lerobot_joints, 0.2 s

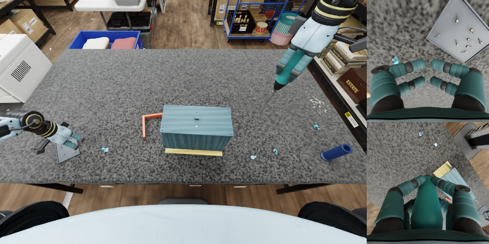R joints 105 61 -83 101 -79 108 87, 456 -289 1159, 0 -1 -100, -71 71 0, 8, tips 21 -11 129, 19 13 129, -19 7 128, -19 -8 128. L joints 96 86 -131 95 -89 47 70, 396 478 830, 13 -7 -99, 45 89 -1, 7, tips 19 12 109, 19 -12 109, -19 -12 109, -19 12 109. Torso joints 748. Base. Head 0 58. Camera 122 0 1434, 53 0 -85, 0 -100 0
{"right_j1.pos": 105.2, "right_j2.pos": 60.7, "right_j3.pos": -83.5, "right_j4.pos": 100.7, "right_j5.pos": -78.7, "right_j6.pos": 108.2, "right_j7.pos": 87.1, "right_grip.pos": 7, "right_thumb_x.pos": 21.0, "right_thumb_y.pos": -11.5, "right_thumb_z.pos": 128.6, "right_index_x.pos": 18.6, "right_index_y.pos": 13.0, "right_index_z.pos": 129.0, "right_middle_x.pos": -18.6, "right_middle_y.pos": 6.9, "right_middle_z.pos": 127.8, "right_ring_x.pos": -18.6, "right_ring_y.pos": -8.3, "right_ring_z.pos": 128.1, "left_j1.pos": 96.5, "left_j2.pos": 85.8, "left_j3.pos": -131.2, "left_j4.pos": 94.7, "left_j5.pos": -88.8, "left_j6.pos": 47.0, "left_j7.pos": 70.2, "left_grip.pos": 7, "left_thumb_x.pos": 18.5, "left_thumb_y.pos": 11.8, "left_thumb_z.pos": 109.4, "left_index_x.pos": 18.6, "left_index_y.pos": -11.7, "left_index_z.pos": 109.1, "left_middle_x.pos": -18.6, "left_middle_y.pos": -12.4, "left_middle_z.pos": 109.3, "left_ring_x.pos": -18.6, "left_ring_y.pos": 12.0, "left_ring_z.pos": 109.3, "t1.pos": 748.3, "forward.pos": 0.0, "left.pos": 0.0, "turn_left.pos": 0.0, "pan.pos": 0.1, "tilt.pos": 58.1}

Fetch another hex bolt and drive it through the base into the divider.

{"right_j1.pos": 105.3, "right_j2.pos": 60.6, "right_j3.pos": -83.4, "right_j4.pos": 100.6, "right_j5.pos": -78.6, "right_j6.pos": 108.3, "right_j7.pos": 87.2, "right_grip.pos": 0, "right_thumb_x.pos": 18.0, "right_thumb_y.pos": 10.2, "right_thumb_z.pos": 116.7, "right_index_x.pos": 18.6, "right_index_y.pos": -20.2, "right_index_z.pos": 107.2, "right_middle_x.pos": -18.6, "right_middle_y.pos": -21.3, "right_middle_z.pos": 107.3, "right_ring_x.pos": -18.6, "right_ring_y.pos": 20.1, "right_ring_z.pos": 108.2, "left_j1.pos": 90.3, "left_j2.pos": 83.3, "left_j3.pos": -132.1, "left_j4.pos": 82.2, "left_j5.pos": -76.7, "left_j6.pos": 41.1, "left_j7.pos": 55.3, "left_grip.pos": 7, "left_thumb_x.pos": 18.5, "left_thumb_y.pos": 11.9, "left_thumb_z.pos": 109.4, "left_index_x.pos": 18.6, "left_index_y.pos": -11.8, "left_index_z.pos": 109.1, "left_middle_x.pos": -18.6, "left_middle_y.pos": -12.6, "left_middle_z.pos": 109.3, "left_ring_x.pos": -18.6, "left_ring_y.pos": 12.1, "left_ring_z.pos": 109.2, "t1.pos": 748.4, "forward.pos": 0.0, "left.pos": -0.1, "turn_left.pos": 0.0, "pan.pos": 0.0, "tilt.pos": 58.0}
